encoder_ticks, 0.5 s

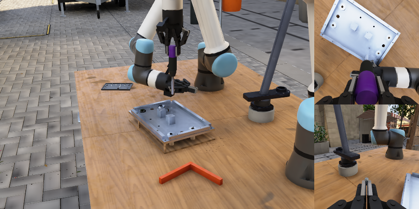R joints 0 19 128 65 45 6, 255 -117 873, -70 70 -11, 71 71 0, 1. L joints 48 11 87 97 90 94, 337 -92 1053, 1 0 -100, 71 -71 1, 31. Camera 708 1236 1393, -21 -90 -38, -97 24 -4
2047,2260,3506,2789,2564,2116,1,2599,2168,3032,3153,3076,3112,31

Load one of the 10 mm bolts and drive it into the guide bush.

2047,2259,3506,2789,2564,2117,0,2693,2120,3042,3112,3074,3205,0
